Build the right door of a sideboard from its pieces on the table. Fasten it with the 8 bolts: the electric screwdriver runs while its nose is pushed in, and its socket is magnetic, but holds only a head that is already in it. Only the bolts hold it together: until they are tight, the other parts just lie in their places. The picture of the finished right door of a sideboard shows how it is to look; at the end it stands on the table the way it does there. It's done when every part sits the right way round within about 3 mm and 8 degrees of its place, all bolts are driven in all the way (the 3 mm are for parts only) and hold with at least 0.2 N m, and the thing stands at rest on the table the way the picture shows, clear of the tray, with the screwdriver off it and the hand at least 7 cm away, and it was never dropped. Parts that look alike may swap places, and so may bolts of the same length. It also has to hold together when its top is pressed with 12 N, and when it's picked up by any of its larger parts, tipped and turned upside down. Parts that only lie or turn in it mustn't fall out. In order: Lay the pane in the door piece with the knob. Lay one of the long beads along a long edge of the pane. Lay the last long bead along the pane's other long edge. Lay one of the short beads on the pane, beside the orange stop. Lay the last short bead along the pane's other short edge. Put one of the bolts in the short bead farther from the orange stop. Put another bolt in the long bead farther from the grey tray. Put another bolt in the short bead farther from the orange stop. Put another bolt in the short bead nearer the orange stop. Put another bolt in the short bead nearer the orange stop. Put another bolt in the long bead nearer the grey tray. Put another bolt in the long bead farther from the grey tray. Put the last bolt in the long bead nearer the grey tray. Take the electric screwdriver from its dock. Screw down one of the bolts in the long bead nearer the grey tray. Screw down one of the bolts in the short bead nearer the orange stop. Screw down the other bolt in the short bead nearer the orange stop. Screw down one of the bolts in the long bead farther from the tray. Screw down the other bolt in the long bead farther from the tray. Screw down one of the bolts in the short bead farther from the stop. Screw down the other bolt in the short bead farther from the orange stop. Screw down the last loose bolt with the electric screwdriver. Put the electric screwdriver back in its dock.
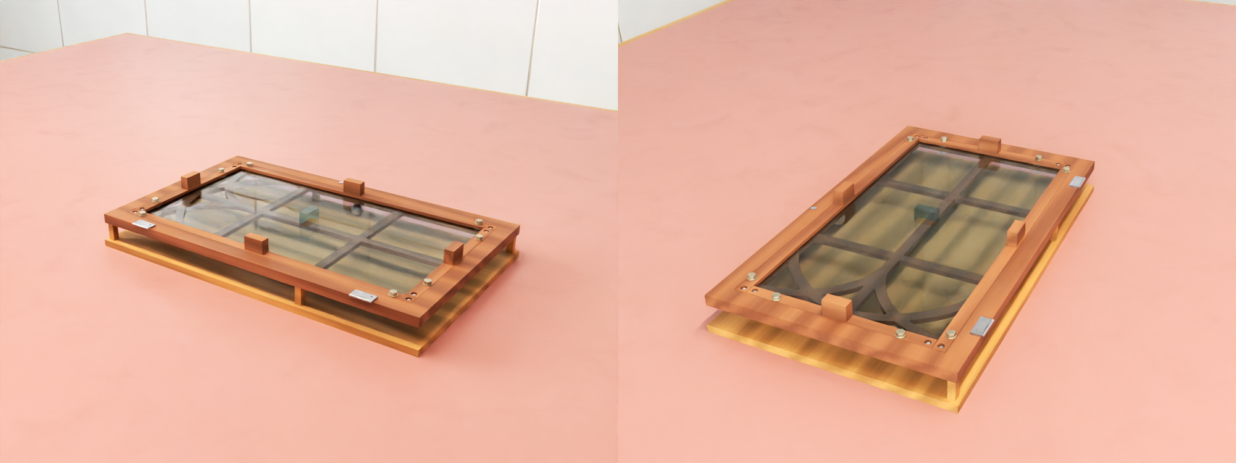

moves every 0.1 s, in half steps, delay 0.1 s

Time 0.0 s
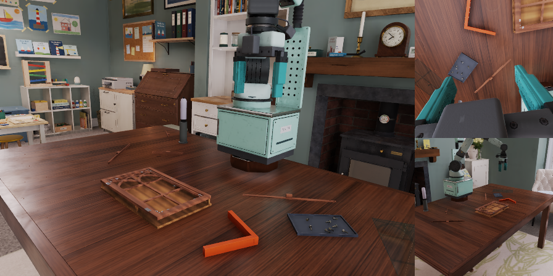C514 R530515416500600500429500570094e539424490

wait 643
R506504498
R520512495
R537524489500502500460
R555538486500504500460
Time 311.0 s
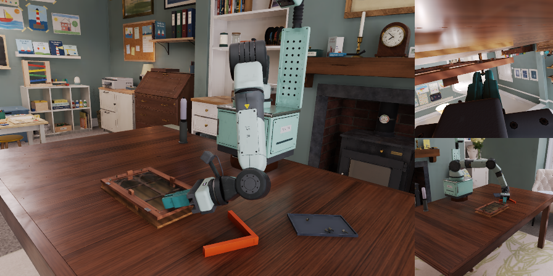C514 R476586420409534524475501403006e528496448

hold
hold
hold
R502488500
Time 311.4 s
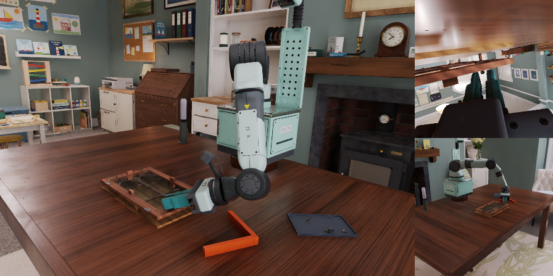C514 R476586420409534524475501403011e528496448

R506472500
R528464496498502496500
R554466494497504490500e508456503
R576476493495506480500
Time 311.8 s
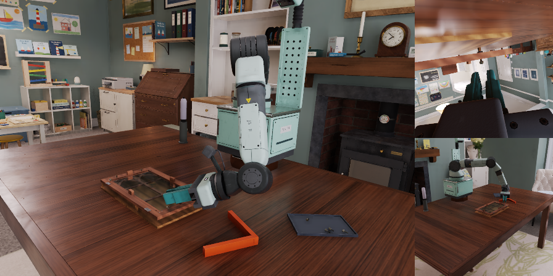C514 R479582419410535524475501403011e529492448

R588490494492508473507
R596498491490510469500
R596504491490510467500
R594504491488512467500
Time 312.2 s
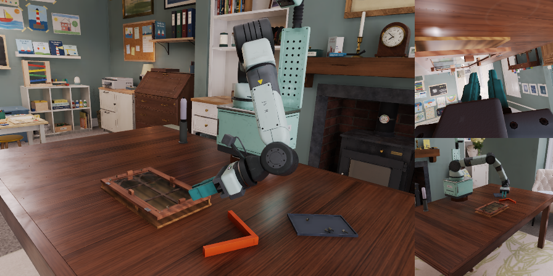C514 R497579418419552526470501405018e531483449

R596506493488512467500
R592506493488510467500e492480507
R594506493488510467500
R594504491486512467500
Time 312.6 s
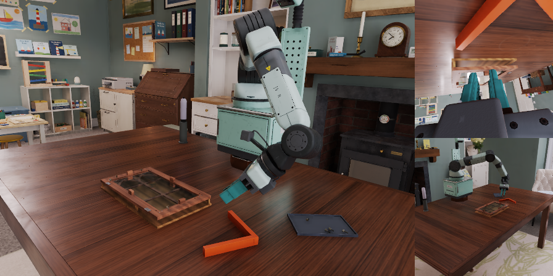C514 R514579416433570526464500407018e531477451

R598504491486512467500
R596504491486510469500
R598506491484510469500
R596506491484510469500
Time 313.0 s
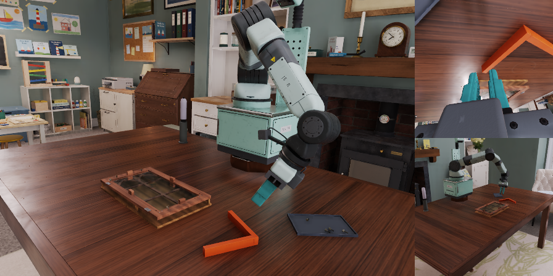C514 R537580414456587522456501410018e531474452

R598504491482512467500e490494505
R596506491482512469500
R596512491482510469500
R590520492486508475500
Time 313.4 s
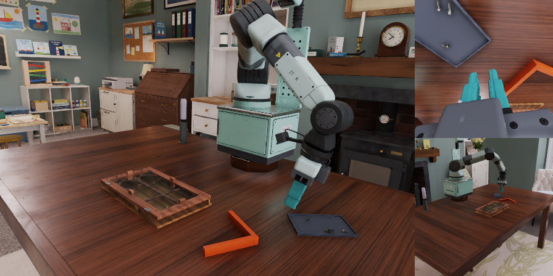C514 R555581413476596514449500414018e531472453

R578530494489506483500
R556538496493504490500
R530544498
R512542497500500498500
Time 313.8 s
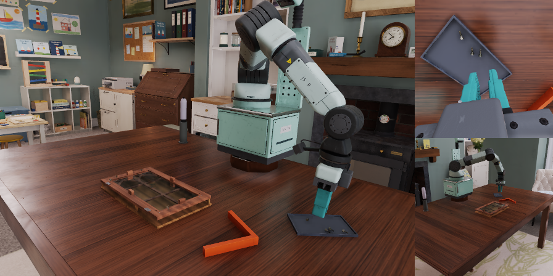C514 R574587411491599505445500417018e535475451

R504532500
R500518500
hold
hold
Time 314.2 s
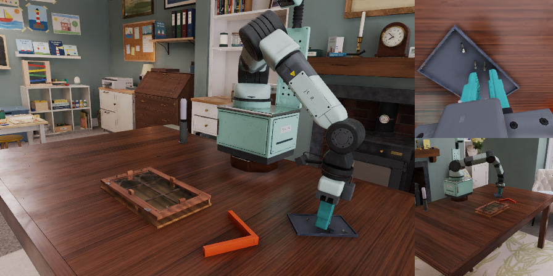C514 R575594411492600505445500417018e537480449

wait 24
R500502500500500500493
R498504498
R498506496500498500500
R498508498
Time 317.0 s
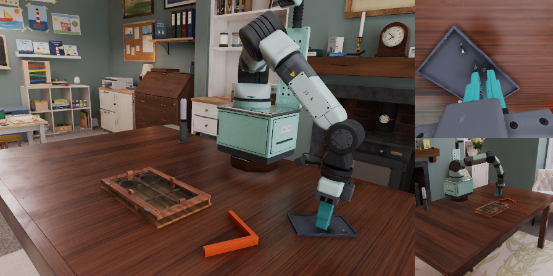C514 R575595411492600505445500417011e537480449

R500508500
R500508500
R500506500
R500504500
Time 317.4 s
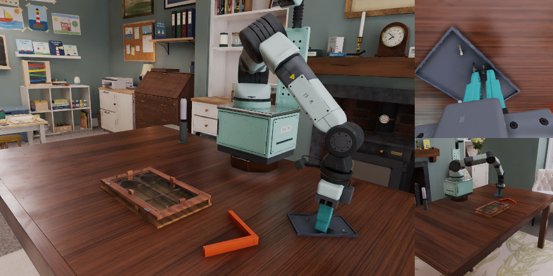C514 R575596411492600505445500416011e537482449

R500502500
R500502500498500500489
hold
R500502500500500500500
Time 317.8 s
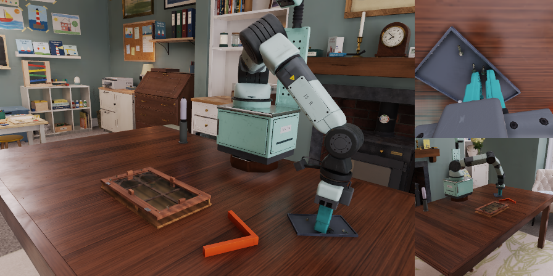C514 R575597411492600505445500416009e537482449

hold
hold
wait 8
R500500500
R500490500
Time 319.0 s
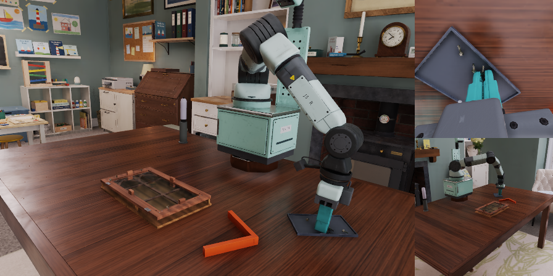C514 R575597411492600505445500416006e537482449

R498474498
R492452501502500504500e487472509
R480436507507500508500
R461436515513498515500
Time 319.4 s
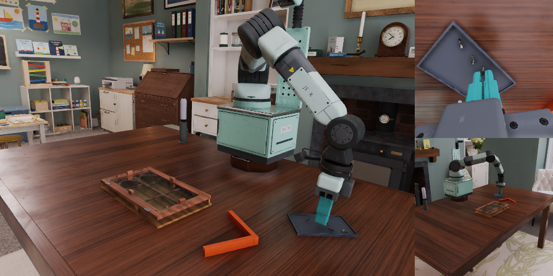C514 R574590411490599506445500416006e536479450

R437446521518498525500
R423462524520498531500
R420476526522498530500
R416486528524498530500
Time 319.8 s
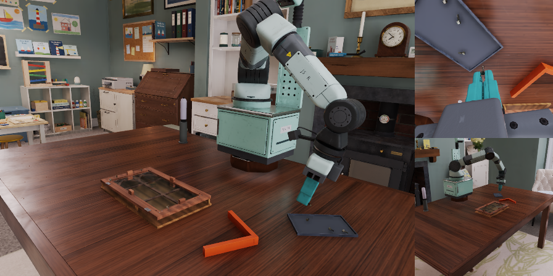C514 R560580415473595518447501415006e535472452

R418490528522498530500
R420492528522498530500
R420490526522498530500
R420492526522498530500e499524492
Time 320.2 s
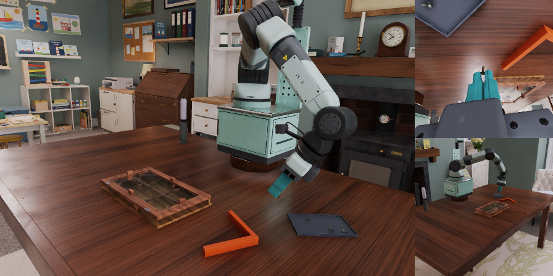C514 R543577421454583532447503415006e536473451

R418492524522498530500
R418492524522500530500
R420492526522500530500
R422492524522498530500
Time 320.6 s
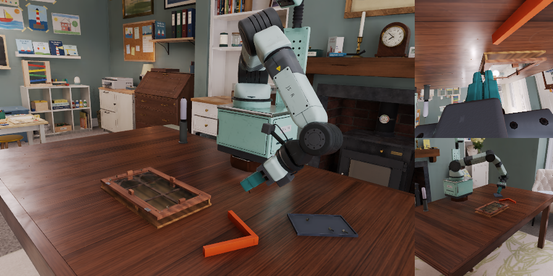C514 R526575426438565544447506416006e535478450

R418494524524498530500
R422494524522500528500
R422496526522500528500
R424504526520500525500
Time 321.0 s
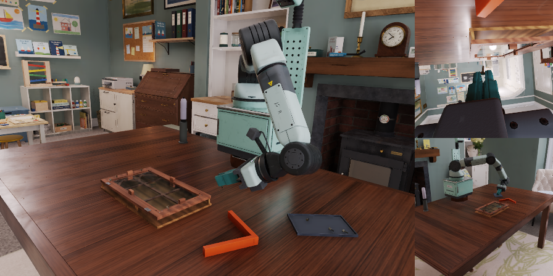C514 R509574431426542552446508416006e535484448

R423514524516500521500e476542498
R439526518509500511500
R461536513
R480538505500498502500
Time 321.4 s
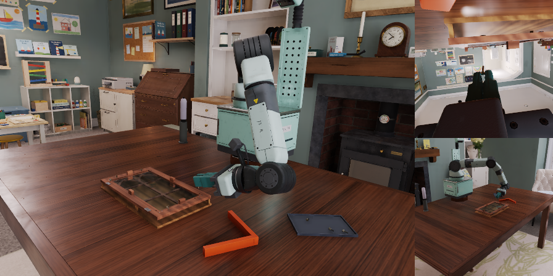C514 R495578436422528556444510417006e531493448

R492532503
R500520500
R500508500
hold
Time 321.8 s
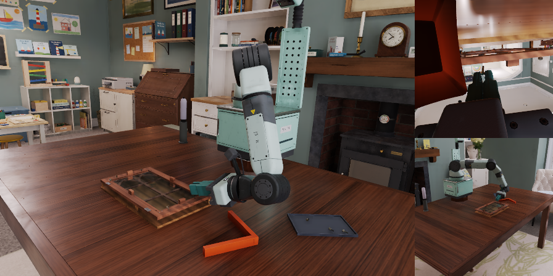C514 R493583436421527555445509417006e531499447

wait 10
R500502500
R502504500
R502506500
R500506500
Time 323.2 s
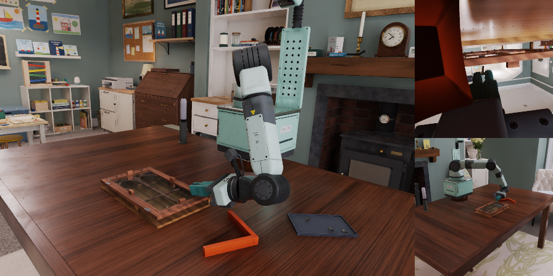C514 R493584437421527555445509417006e531499447

R500504500
R500504500
R500504500
R500504500
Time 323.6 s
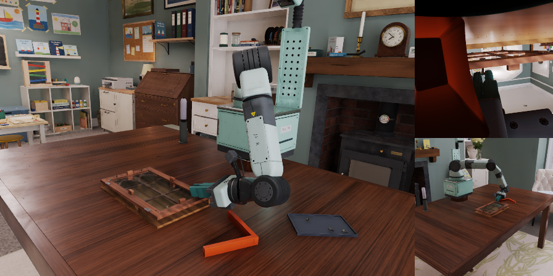C514 R493585437421527555445510417006e531500447

hold
hold
hold
hold
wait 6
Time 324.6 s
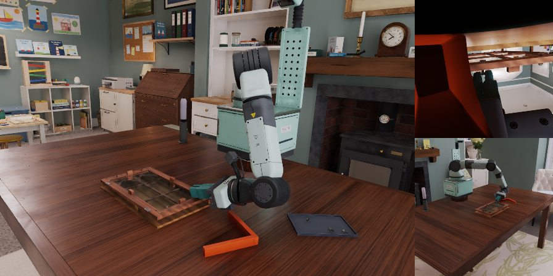C514 R493585437421527555445509417006e531501447

hold
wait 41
R500500500500500500515
R500500500500500500505
hold
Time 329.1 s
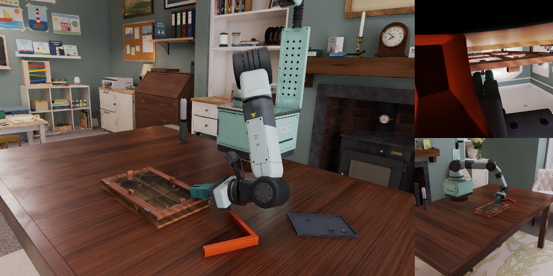C514 R493585437421527555445509417006e531501447

hold
hold
R502486500
R506470498500500498500
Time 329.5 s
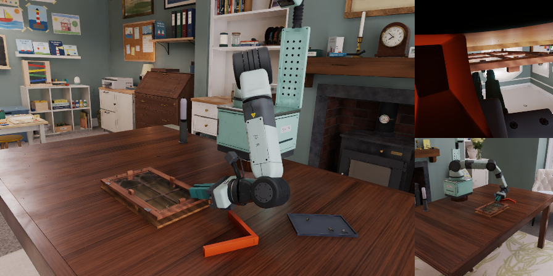C514 R493585437421527555445510417011e531501447

R529464492495502492500
R557470486489502487500
R575480481485504481500
R578490476480504473507
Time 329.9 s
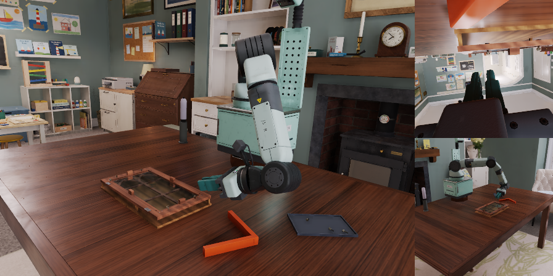C514 R502579434424535554445509417011e532493447

R577500478476506472500e495458508
R579504478476506472500
R581506478476506470500
R579506478476506470500
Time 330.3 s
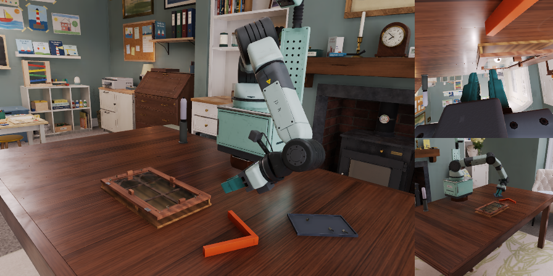C514 R518579430435559549443506418018e533484449

R577504478476506472500
R577504478476506472500
R579504478476506472500
R577506478476506472500
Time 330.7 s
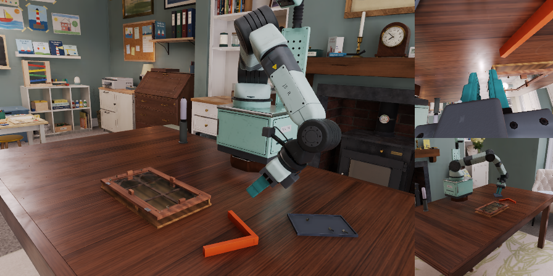C514 R535580425452578539441504419018e533477451

R579506478476508472500e487480509
R578506476474508472500
R579506478474506470500
R581506478474506470500
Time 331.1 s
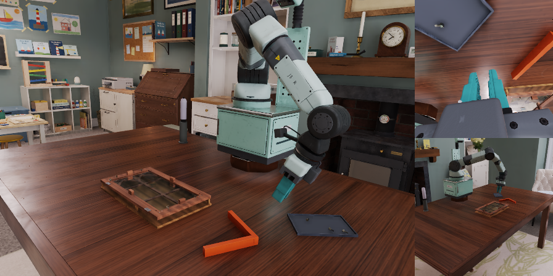C514 R552581420471592525438501422018e531472452

R577508478474508472500
R577512478474506474500
R577520478478506476500
R573528481482506479500e511518491
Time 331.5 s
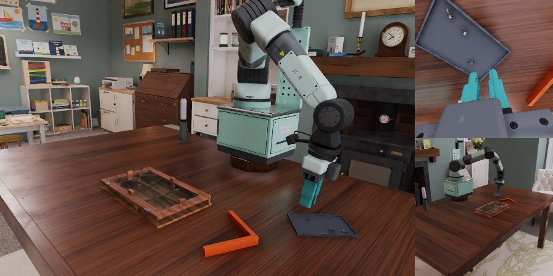C514 R568583416491599508434500425018e531469453

R557540486487504485500
R533546492
R516544495498500496500
R504534498498500498500
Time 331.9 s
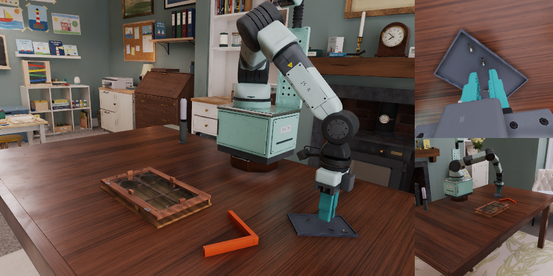C514 R579591413499600501432500426018e535474451

R500520500
hold
hold
hold
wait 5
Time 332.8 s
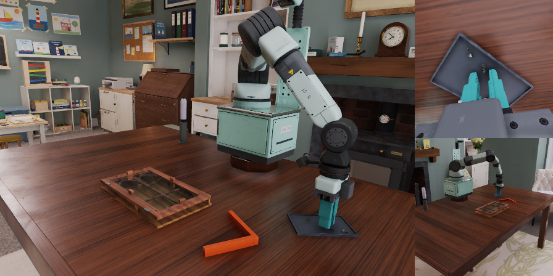C514 R579595413500600500432500426018e536477450

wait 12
R500500500500500500493
R498502498
R498506496
R498508496
R500508498
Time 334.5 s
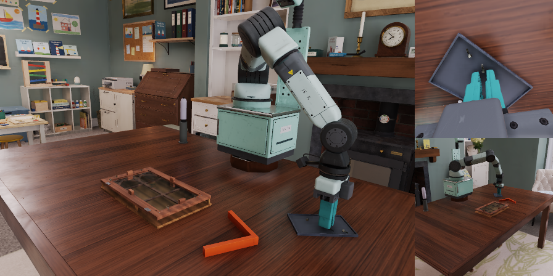C514 R578595413500600500432500426011e536478450

R500508500
R500506500
hold
R500502500
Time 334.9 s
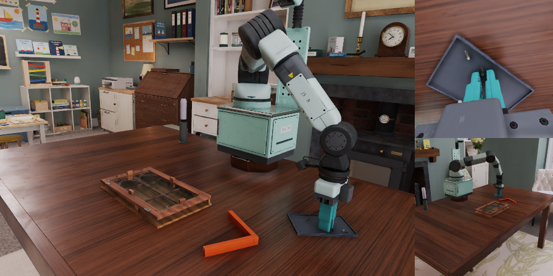C514 R578597412500600500432500426011e536479449

R500502500500500500489
hold
hold
hold
hold
